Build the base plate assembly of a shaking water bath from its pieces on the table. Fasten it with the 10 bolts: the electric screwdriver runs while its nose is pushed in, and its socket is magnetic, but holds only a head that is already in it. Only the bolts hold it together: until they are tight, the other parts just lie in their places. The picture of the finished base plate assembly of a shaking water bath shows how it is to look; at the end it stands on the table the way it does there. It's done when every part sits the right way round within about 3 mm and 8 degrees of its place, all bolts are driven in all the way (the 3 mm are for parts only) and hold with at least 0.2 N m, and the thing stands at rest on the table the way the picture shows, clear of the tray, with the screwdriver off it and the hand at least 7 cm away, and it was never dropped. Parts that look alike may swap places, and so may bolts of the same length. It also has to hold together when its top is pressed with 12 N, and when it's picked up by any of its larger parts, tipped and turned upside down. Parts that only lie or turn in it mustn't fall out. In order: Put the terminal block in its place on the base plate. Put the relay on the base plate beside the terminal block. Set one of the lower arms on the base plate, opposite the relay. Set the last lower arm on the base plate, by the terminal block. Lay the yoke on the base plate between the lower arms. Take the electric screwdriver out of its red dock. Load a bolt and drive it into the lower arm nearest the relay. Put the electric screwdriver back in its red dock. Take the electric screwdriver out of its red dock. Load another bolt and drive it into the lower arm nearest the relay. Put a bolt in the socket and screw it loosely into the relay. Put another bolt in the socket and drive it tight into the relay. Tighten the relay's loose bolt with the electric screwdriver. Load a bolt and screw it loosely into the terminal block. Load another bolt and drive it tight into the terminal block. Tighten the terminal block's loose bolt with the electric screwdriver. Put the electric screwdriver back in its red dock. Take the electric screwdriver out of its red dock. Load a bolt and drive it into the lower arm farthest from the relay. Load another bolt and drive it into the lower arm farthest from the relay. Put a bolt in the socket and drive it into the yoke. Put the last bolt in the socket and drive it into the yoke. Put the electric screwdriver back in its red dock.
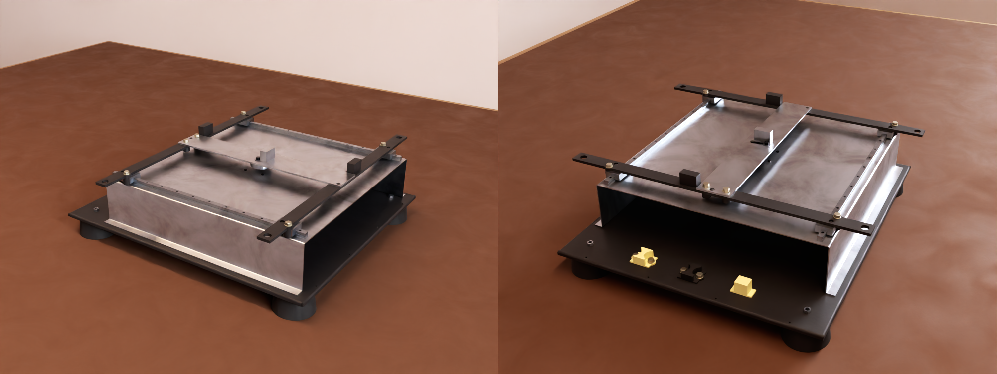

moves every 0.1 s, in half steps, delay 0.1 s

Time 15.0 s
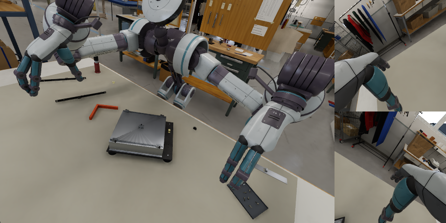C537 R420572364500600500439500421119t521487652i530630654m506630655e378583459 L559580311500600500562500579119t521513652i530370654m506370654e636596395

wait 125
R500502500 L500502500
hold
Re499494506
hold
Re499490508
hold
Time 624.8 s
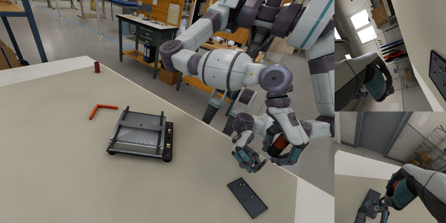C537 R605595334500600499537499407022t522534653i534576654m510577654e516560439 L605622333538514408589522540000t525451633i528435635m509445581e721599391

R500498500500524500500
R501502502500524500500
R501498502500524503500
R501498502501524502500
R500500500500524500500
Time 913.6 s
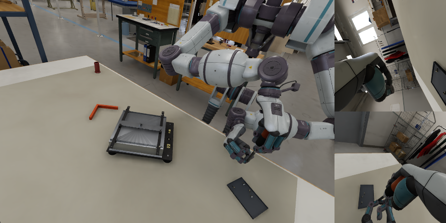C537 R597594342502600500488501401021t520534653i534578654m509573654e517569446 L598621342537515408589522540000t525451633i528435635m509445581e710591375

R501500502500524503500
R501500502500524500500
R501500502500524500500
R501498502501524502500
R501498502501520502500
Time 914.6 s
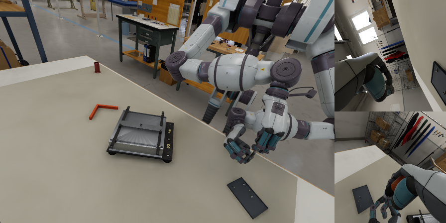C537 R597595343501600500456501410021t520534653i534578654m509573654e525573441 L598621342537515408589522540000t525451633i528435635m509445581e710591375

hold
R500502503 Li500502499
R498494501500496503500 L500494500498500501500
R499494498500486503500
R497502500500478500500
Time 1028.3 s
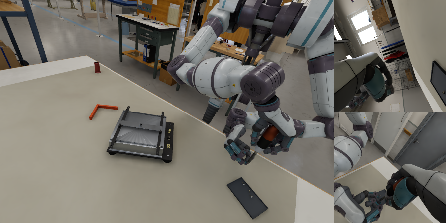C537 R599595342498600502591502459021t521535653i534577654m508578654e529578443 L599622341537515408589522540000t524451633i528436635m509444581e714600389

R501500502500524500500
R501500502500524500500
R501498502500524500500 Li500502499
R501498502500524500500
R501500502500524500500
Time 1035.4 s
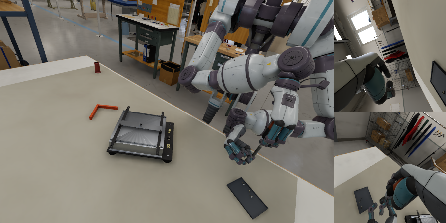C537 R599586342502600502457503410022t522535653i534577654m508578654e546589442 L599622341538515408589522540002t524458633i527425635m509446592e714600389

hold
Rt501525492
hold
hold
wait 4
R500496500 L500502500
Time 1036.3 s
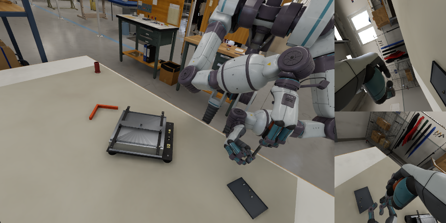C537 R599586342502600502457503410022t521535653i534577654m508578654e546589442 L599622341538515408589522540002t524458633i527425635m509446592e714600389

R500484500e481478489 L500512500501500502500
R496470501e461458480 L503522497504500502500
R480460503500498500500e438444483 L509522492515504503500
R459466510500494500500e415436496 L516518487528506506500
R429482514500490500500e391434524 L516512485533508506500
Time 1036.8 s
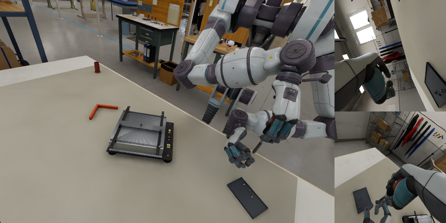C537 R598581342502600502457502410022t521535653i534577654m508578654e538581439 L600626340536520409589521540002t524458633i527425635m509446592e716599389

R404504518502488499500e395458551 L517516486535508508500
R391514521500488497500 L518516488535508508500
R391516521500488497500 L520514487535508508500
R395514520502488499500e432496575 L520512484535510508500e542446469
R400516519500488500500 L521514481536510507500
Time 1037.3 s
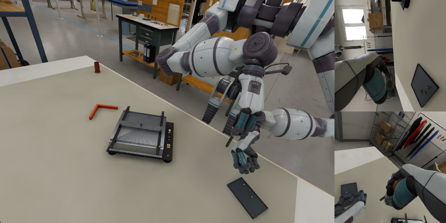C537 R570582347502600502468502405022t521535653i534576654m508578654e514573453 L605632336527553419591513539002t524458633i527425635m509446592e727590384

R397516519500488500500 L519514479536508507500
R395520520500488500500 L521518481536508507500
R394518521500488500500 L519516479535508508500
R397520521500488500500e455486572 L519516479536508510500
R400518519499488498500 L519516479536508510500
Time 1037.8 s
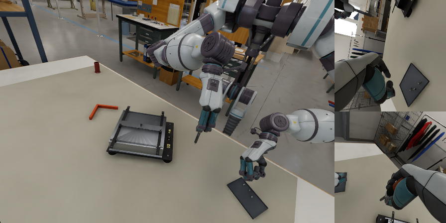C537 R542587353501600502479502402021t521535653i534576654m508578654e499571473 L610637332517577439594507535002t524458633i527425635m509446592e737574377

R401518518499488498500 L521516478536508507500
R399520517500488500500 L521520478536508507500
R400518519500488500500 L518518478536508510500
R401518521500490500500 L519518479538508508500
R401518521500490500500 L521518478536508507500
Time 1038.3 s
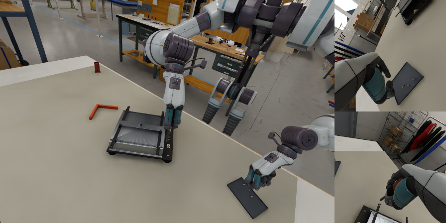C537 R517592358501600502490502401021t521535653i534576654m508578654e490567490 L614642328508593464595503530002t524458633i527425635m509446592e743559371

R400518519500488500500e479480540 L521520475535508508500
R397518519500488500500 L520522477535508508500
R394518518500488500500 L518518478529508507500
R394518518500488500500 L513512482522506505500
R397518519498488501500 L508506491513502503500
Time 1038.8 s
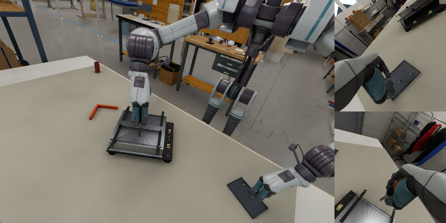C537 R486599364501600503503503400021t521535653i534576654m508578654e485563500 L619648323500600496597501523002t524458633i527425635m509446592e743549365

R400516519498488501500 L503502497506500501500
R411518520500490500500 L501502502
R427522515500492500500
R458530508
R484532503
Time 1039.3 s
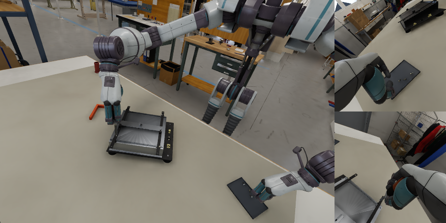C537 R462605368501600502512502401021t521535653i534576654m508578654e484560501 L619648323499600500598501522002t524458633i527425635m509446592e742549364

R498524501
R501510502
hold
hold
hold
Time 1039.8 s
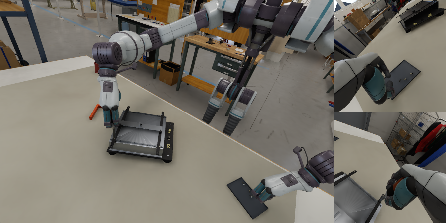C537 R462609369501600502512502401021t521535653i534576654m508578654e485562501 L619648323499600500598501522002t524458633i527425635m509446592e742549364

hold
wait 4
Rt502525492
hold
hold
hold
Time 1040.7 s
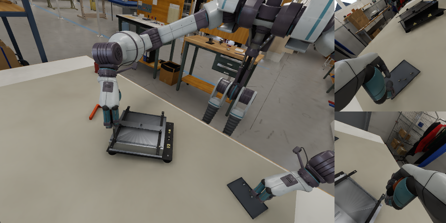C537 R462610369501600502512502401021t521535653i534576654m508578654e485562501 L619649323499600500598501522002t524458633i527425635m509446592e742549364

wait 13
R500500500
R501504502
R500506503
R498506501
R500504500499500498500
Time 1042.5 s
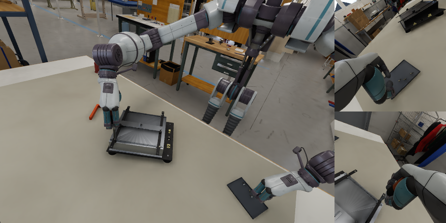C537 R462611369501600502512502401021t521535653i534576654m508578654e485563502 L619649323499600500598501522002t524458633i527425635m509446592e742549364

R503504500
R500502500e497494500
R500500500
R500500500
R501506502
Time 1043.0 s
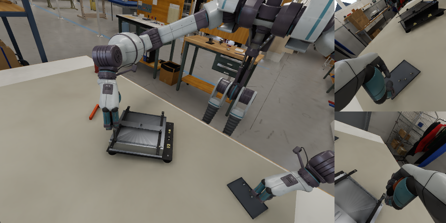C537 R462612369502600502512502401021t521535653i534576654m508578654e485562502 L619648323499600500598501522002t524458633i527425635m509446592e742549364

R500504500
R500500500
R500500500
R500502500
hold
R500492500
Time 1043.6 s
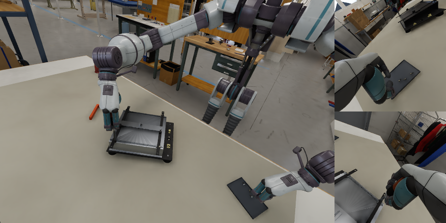C537 R462613369502600502512502401021t521535653i534576654m508578654e485563502 L619648323499600500598501522002t524458633i527425635m509446592e742549364

hold
hold
hold
hold
hold
R500496500
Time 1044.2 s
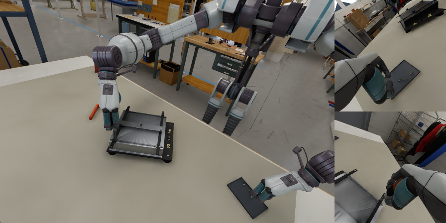C537 R462612369502600502512502401021t521535653i534576654m508578654e485563502 L619648323499600500598501522002t524458633i527425635m509446592e742549364

R502494499
R502496499
R500500500
R500502500
R500502500
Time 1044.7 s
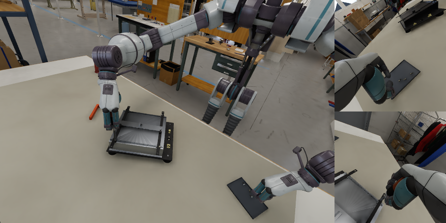C537 R462612369502600502512502401021t521535653i534576654m508578654e485562502 L619648323499600500598501522002t524458633i527425635m509446592e742549364

R499502498
R500502500
R500502500
hold
R500498500
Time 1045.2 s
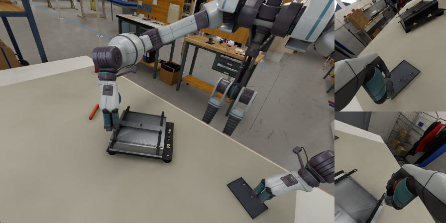C537 R462613369502600502512502401021t521535653i534576654m508578654e485563501 L619648323499600500598501522002t524458633i527425635m509446592e742549364

R500492500
hold
hold
hold
hold
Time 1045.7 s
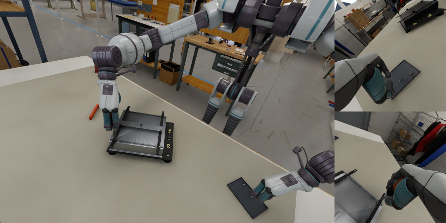C537 R462613369502600502512502401021t521535653i534576654m508578654e485563501 L619648323499600500598501522002t524458633i527425635m509446592e742549364

hold
hold
R501494502
R504496505
R500498503
R494500499501500502500
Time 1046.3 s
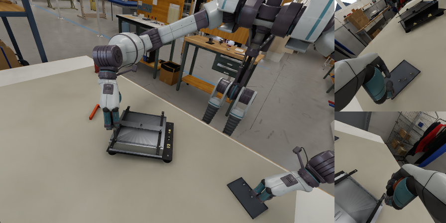C537 R462612369502600502512502401021t521535653i534576654m508578654e485562502 L619648323499600500598501522002t524458633i527425635m509446592e742549364

R495496494
R499496493
R505498496
R508500501
R507500505
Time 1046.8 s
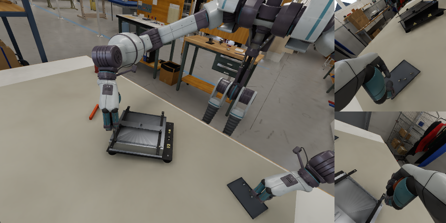C537 R462612368501600503512503401021t521535653i534576654m509578654e485562501 L619649323499600500598501522002t524458633i527425635m509446592e742549364

R501498507
R495496504
R493498501
R496498495
R499498493
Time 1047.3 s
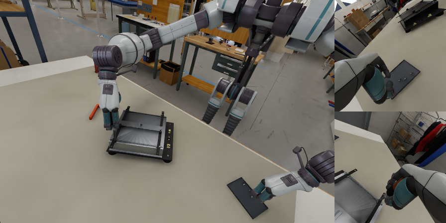C537 R461612369501600502512502401021t521535653i534576654m509578654e485562502 L619648323499600500598501522002t524458633i527425635m509446592e742549364

R505498496
R506500501t501525492
R504500505
R501498507
R498496504
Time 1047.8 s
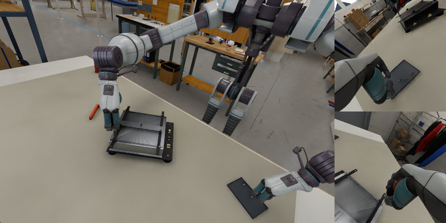C537 R462613369501600503512502401021t521535653i534576654m509578654e485563501 L619649323499600500598501522002t524458633i527425635m509446592e742549364

R494498499
R495498497
R499498496
R503496497
R504498499
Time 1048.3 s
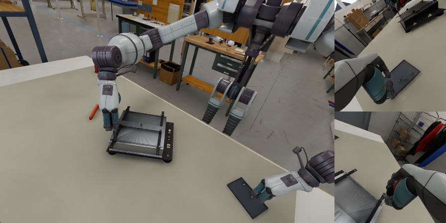C537 R462613368501600502512502401021t521535653i534576654m509578654e485563501 L619649323499600500598501522002t524458633i527425635m509446592e742549364

R503498500
R501498502
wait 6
R500498500
R500500500
R501502502
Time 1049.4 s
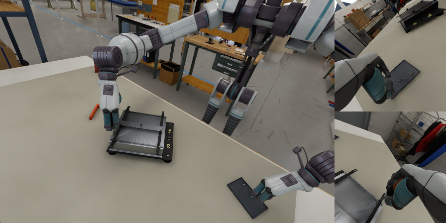C537 R462613368501600502512502401021t521535653i534576654m509578654e485563501 L619648323499600500598501522002t524458633i527425635m509446592e742549364

R501502502
R500498500
R500492500
hold
hold
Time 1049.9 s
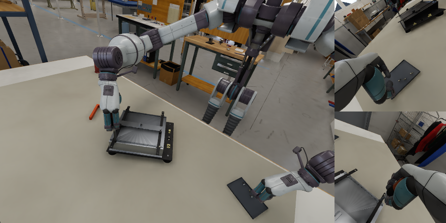C537 R462613369501600502512502401021t521535653i534576654m509578654e485563501 L619649323499600500598501522002t524458633i527425635m509446592e742549364

hold
hold
hold
hold
Rt502525492
hold
hold
hold
hold
hold
hold
hold
hold
hold
hold
Ri498489496
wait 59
R500496500
R500494500
R500496500498500501500
hold
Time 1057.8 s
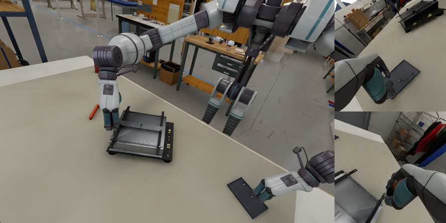C537 R462612369501600502512502401021t521535653i534576654m509578654e485563501 L619649323499600500598501522002t524458633i527425635m509446592e742549364

hold
hold
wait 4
R498498501
hold
hold
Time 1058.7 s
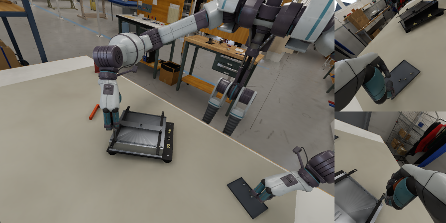C537 R462612369501600502512502401021t521535653i534576654m509578654e485563502 L619648323499600500598501522002t524458633i527425635m509446592e742549364

hold
R500498500
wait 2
R500500500
hold
R500500500
hold
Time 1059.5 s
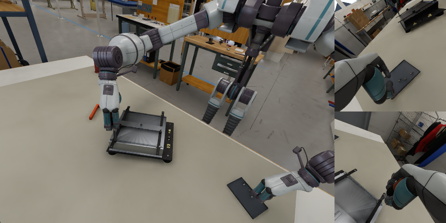C537 R462613369501600502512502401021t521535653i534576654m509578654e485563502 L619649323499600500598501522002t524458633i527425635m509446592e742549364

hold
hold
hold
hold
R500498500
R500500500
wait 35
Rt502526492
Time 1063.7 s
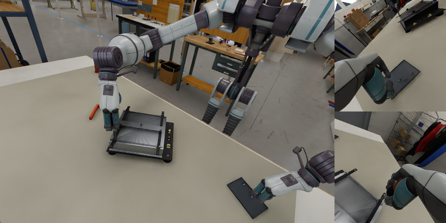C537 R462613369501600502512502401021t521535653i534576654m509578654e485563502 L619648323499600500598501522002t524458633i527425635m509446592e742549364

hold
hold
hold
hold
hold
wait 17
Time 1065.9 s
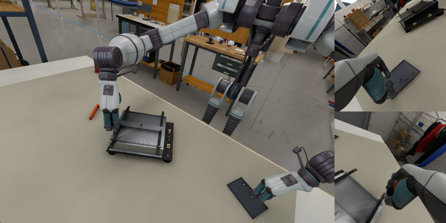C537 R462613369501600502512502401021t521535653i534576654m509578654e485563502 L619648323499600500598501522002t524458633i527425635m509446592e742549364

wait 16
Ri497490497
R500500500
hold
R500502500
hold
hold
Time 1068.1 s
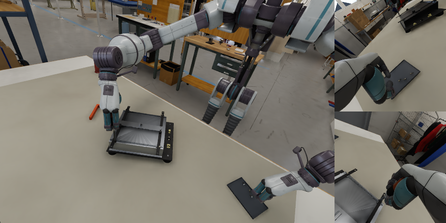C537 R462613369501600502512502401022t521535653i533577654m508578654e485563502 L619649323499600500598501522002t524458633i527425635m509446592e742549364

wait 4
R501500504
R505498506
R506498501
R502500493
R498500491
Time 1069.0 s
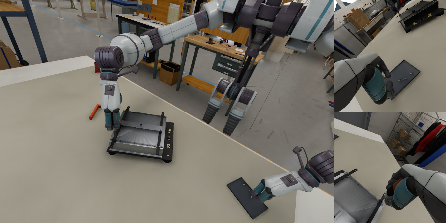C537 R462613369500600502512502401022t521535653i533577654m508578654e485563503 L619649323499600500598501522002t524458633i527425635m509446592e742549364

R493498495
R493500501
R497500505
R501500507
R504500505
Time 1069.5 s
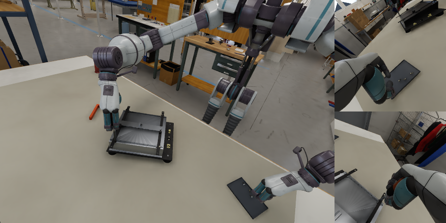C537 R462613369501600502512502401022t522535653i533577654m508578654e485563501 L619648323499600500598501522002t524458633i527425635m509446592e742549364

R504500499
R502500493
R499500493
R496498495t501526492
R496500501
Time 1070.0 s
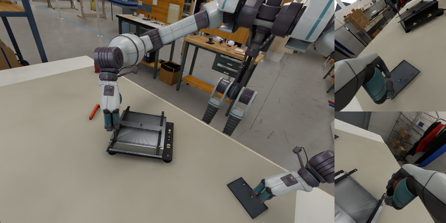C537 R462613368500600502512502401022t522535653i533577654m508578654e485563501 L619648323499600500598501522002t524458633i527425635m509446592e742549364

R497500505
R499500506
R503500503
R504500499
R503500495
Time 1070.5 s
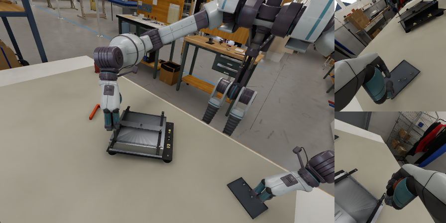C537 R462613369501600502512502401022t522535653i533577654m508578654e485563502 L619648323499600500598501522002t524458633i527425635m509446592e742549364

R499500496
R495502497
R496502501
R498500504
R501500504
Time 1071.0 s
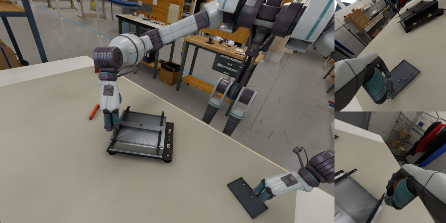C537 R462613369501600502512502401022t522535653i533577654m508578654e485563501 L619648323499600500598501522002t524458633i527425635m509446592e742549364

R503500503t500525492
R503500500
R502500496
R499500496
R497500497
